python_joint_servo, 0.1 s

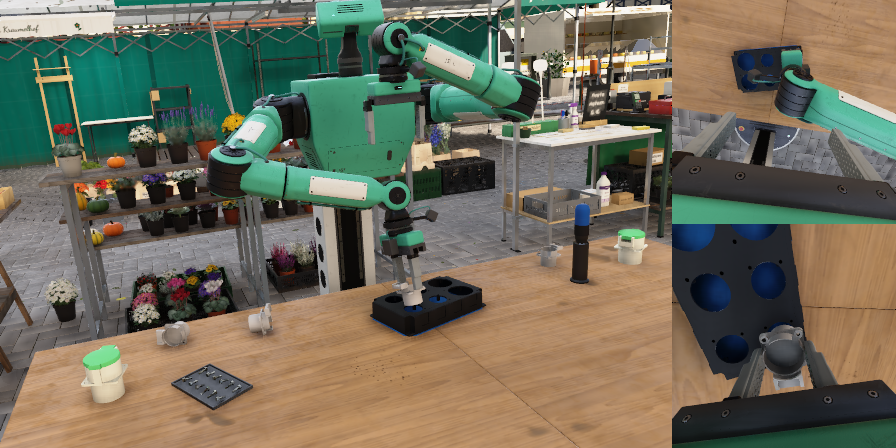R joints 79 30 -101 107 -117 71 -21, 553 -73 106, 22 6 -97, 95 24 23, 46. L joints 92 6 -65 94 94 -115 90, 497 -65 443, 0 0 -100, 0 -100 0, 110. Torso joints 674. Base. Camera 1671 -598 600, -92 29 -27, 32 94 -7
right.servo_j([1.372, 0.526, -1.767, 1.865, -2.047, 1.248, -0.370])
right.gripper.move(0.046)
left.servo_j([1.611, 0.100, -1.142, 1.639, 1.643, -2.001, 1.563])
left.gripper.move(0.110)
torso.move(0.674)
base.move(0.000, 0.000, 0.000)

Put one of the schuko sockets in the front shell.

right.servo_j([1.363, 0.521, -1.771, 1.855, -2.053, 1.244, -0.368])
right.gripper.move(0.036)
